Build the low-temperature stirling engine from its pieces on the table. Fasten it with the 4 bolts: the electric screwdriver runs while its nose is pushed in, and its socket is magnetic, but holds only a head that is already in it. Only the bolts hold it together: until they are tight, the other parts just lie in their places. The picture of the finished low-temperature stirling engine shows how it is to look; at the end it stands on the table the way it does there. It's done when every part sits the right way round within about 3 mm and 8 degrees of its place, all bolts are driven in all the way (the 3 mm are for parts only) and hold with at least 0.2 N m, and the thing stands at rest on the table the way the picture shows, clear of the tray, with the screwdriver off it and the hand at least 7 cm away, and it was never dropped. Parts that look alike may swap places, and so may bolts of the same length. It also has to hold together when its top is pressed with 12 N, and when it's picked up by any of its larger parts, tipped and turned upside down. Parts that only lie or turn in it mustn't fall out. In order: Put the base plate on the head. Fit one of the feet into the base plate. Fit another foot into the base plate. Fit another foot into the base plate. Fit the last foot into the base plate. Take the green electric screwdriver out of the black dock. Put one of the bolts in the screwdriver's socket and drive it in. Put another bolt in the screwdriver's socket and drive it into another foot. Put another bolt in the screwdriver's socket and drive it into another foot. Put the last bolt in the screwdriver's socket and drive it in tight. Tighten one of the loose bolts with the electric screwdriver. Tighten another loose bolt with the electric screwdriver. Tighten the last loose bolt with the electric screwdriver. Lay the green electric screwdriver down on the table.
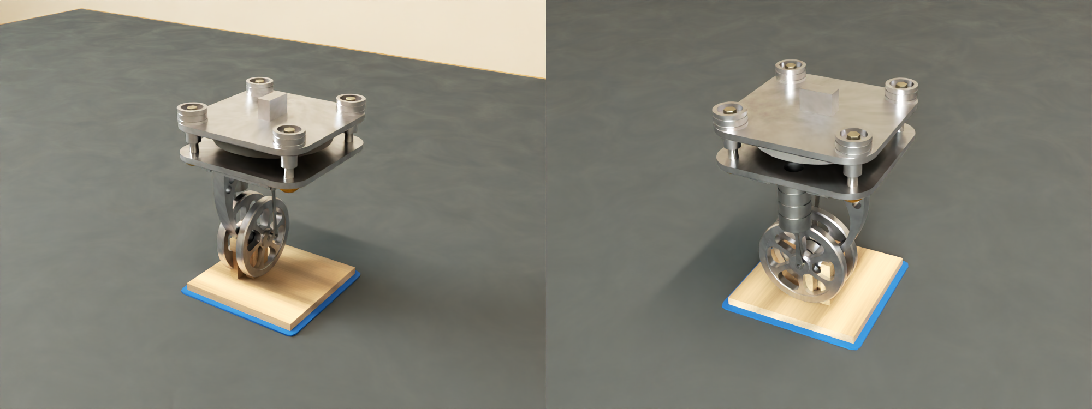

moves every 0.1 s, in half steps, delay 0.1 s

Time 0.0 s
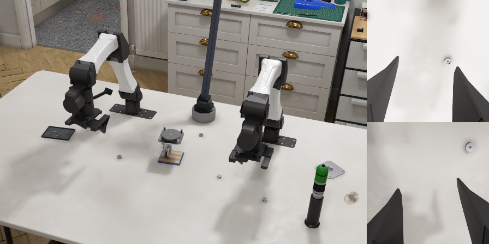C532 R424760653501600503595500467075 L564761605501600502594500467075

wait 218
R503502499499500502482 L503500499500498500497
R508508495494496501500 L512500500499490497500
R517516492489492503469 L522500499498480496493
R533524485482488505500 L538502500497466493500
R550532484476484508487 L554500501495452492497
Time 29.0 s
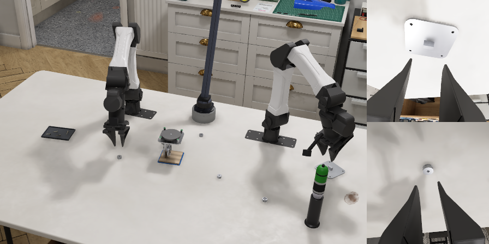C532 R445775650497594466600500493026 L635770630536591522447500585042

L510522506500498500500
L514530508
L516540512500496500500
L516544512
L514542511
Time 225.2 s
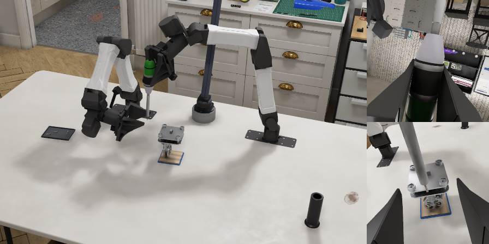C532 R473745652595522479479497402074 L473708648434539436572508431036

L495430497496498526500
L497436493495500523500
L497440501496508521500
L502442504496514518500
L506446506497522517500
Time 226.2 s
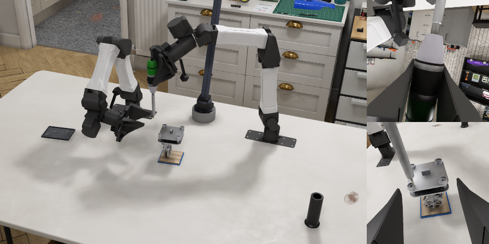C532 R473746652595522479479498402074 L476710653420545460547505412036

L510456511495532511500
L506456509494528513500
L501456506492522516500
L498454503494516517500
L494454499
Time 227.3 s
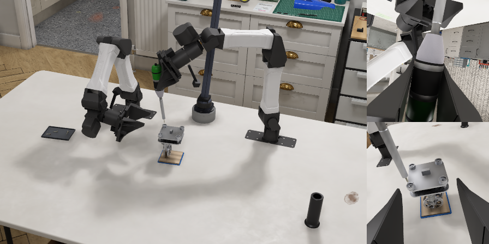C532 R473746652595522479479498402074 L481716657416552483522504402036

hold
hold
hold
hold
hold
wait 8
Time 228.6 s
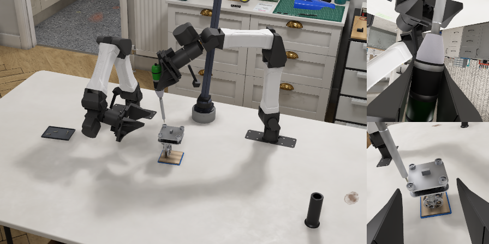C532 R473746652595522479479498402074 L481716657416552483522504402036

hold
hold
hold
hold
hold
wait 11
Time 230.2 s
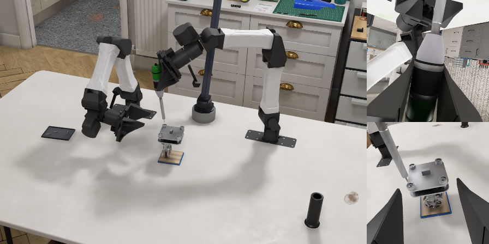C532 R473746652595522479479498402074 L481716657416552483522504402036

hold
hold
hold
hold
hold
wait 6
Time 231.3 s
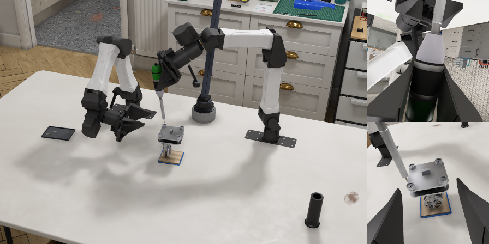C532 R473746652595522479479498402074 L481716657416552483522504402036

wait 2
L487440494
L488442493
L488446493494500525500
L488448493
L488450493
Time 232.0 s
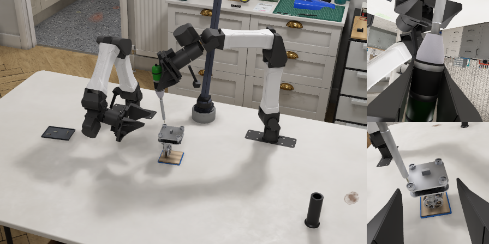C532 R473746652595522479479498402074 L481716656416552483522504402036

L487448494
L487448494494500525500
L485446493
hold
L484442495
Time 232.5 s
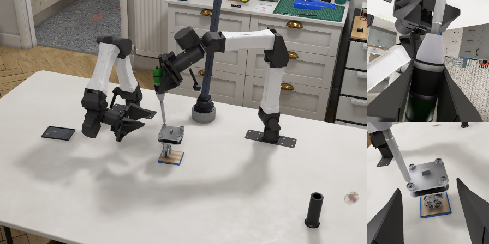C532 R473746652595522479479498402074 L482719656416551484522504402036

hold
L485442493
L485444493
hold
hold
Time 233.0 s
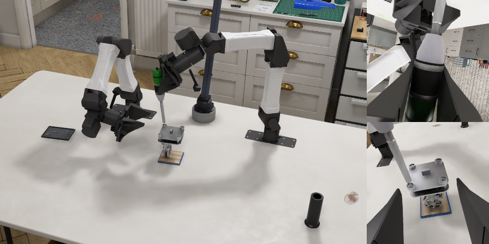C532 R473746652595522479479498402074 L482719656416551484521504402036

L484440495
L484442495
L485442493
L484440495
L484440495
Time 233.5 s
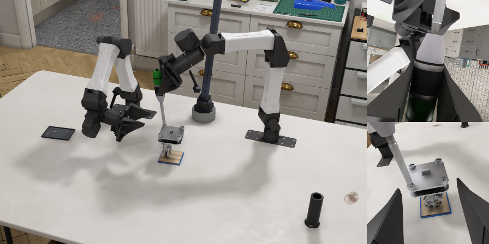C532 R473746652595522479479498402074 L482720656416551484521504402036

L484442495
L484444495
L484446495
L486446496494498520500
L488450497496500518500
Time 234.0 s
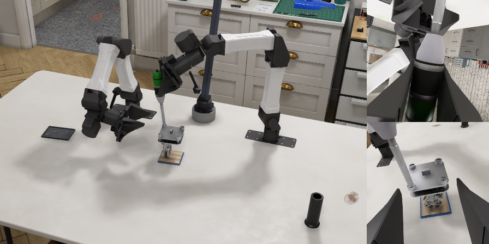C532 R473746652595522479479498402074 L482721656415551484521504402036

L489452495496500518500
L490454501
L493456500494500520500
L498454496495500523500
L499452497493500526500
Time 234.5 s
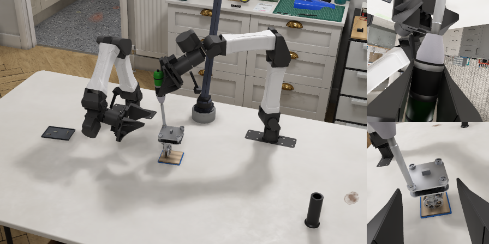C532 R473746652595522479479498402074 L482721656415550483522504402036

L501450498494500529500
L501450498492500528500
L497448498493500526500
hold
L490448496
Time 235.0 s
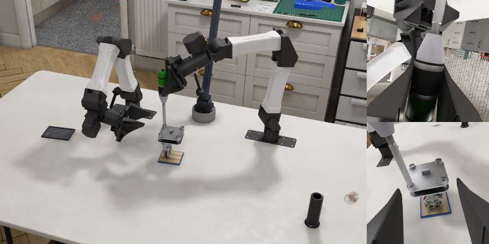C532 R473746652595522479479498402074 L485721657412543483521505402036

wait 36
L490450496
L493458496495500516500
L498474496496498510500
L503494502501500503500
L512520500501500494500
L521550508506500483500
L533578511508500472500
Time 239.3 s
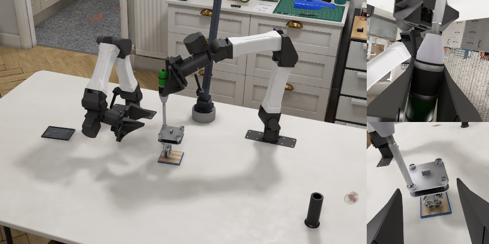C532 R473746652595522479479498402074 L485721657412544483521505402036

L547602511512500462500
L557620514514500455500
L564634521516500448500
L569642522516498444500
L571644518517498442500
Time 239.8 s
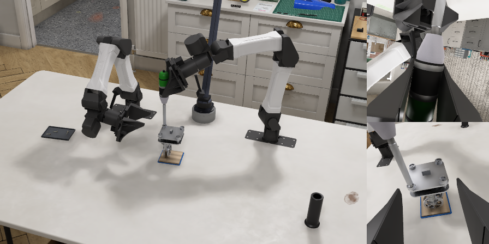C532 R473746652595522479479498402074 L485723657412544483521504402036

L570646520518500441500
hold
hold
hold
hold
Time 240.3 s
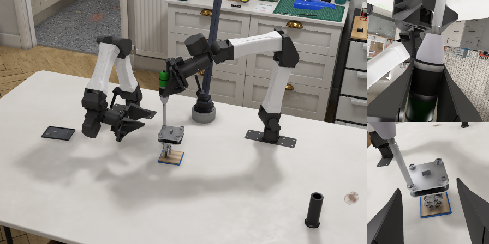C532 R473746652595522479479498402074 L485723657412544483521505402036

hold
hold
hold
hold
hold
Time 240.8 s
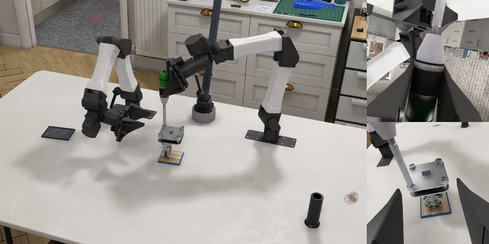C532 R473746652595522479479498402074 L485723657412544483521505402036

L571646523
hold
hold
hold
hold
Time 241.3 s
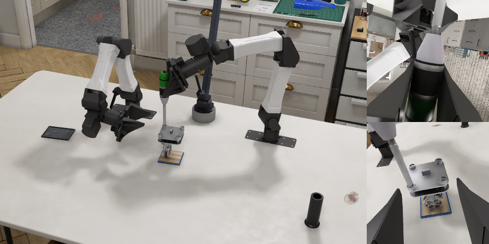C532 R473746652595522479479498402074 L486723657412543483521505402036

hold
hold
hold
L569644522
L567640521517500442500
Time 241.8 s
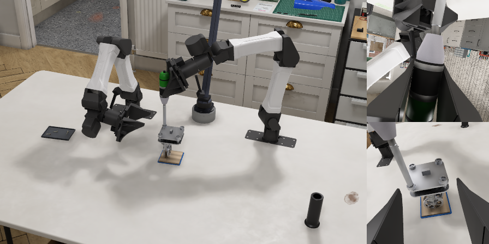C532 R473746652595522479479498402074 L486723657412543483521505402036

L561628519515500446500
L550610515513500454500
L539584510511500464500
L522552507507500478500
L510522506502500489500
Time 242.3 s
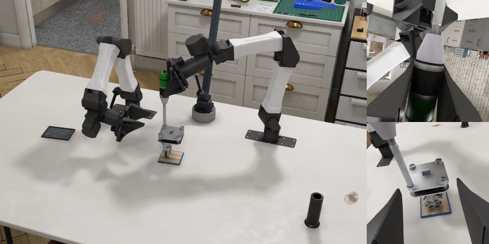C532 R473746652595522479479498402074 L486722657411542482522505402036

L502494501499500502500
L496474500497500508500
L491464499494502513500
L489458498493500515500
hold
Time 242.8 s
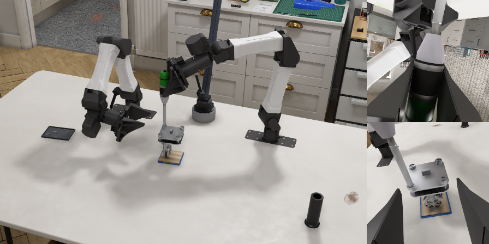C532 R473746652595522479479498402074 L485722657411541482522505403036

L490458496
hold
L491458499495502516500
hold
hold
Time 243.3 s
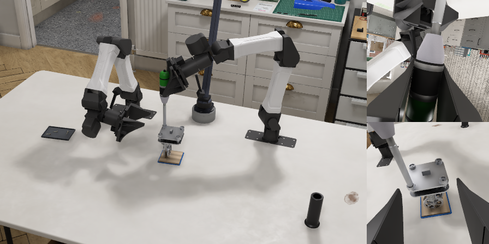C532 R473746652595522479479498402074 L486722657411541482522504403036

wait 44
L489456498
L489452498496500518500
L493448496493500522500
L497446498492500528500
L503444502490500534500
L509442501489500540500
L511442505489500545500
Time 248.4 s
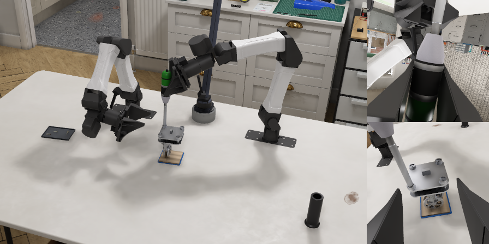C532 R473746652595522479479498402074 L487721657409537481522504403036

L516442505487500546500
L518444504486500548500
L520444506486500548500
L522444507486500548500
L522444507487500546500
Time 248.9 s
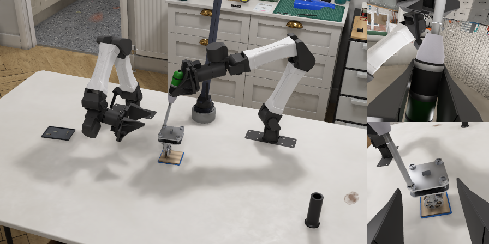C532 R473746652595522479479498402074 L494722659404516479522504402036

L522440507487500546500
L519436507487502544500
L517428506488502542500
L514420504489500540500
L512412503490500539500
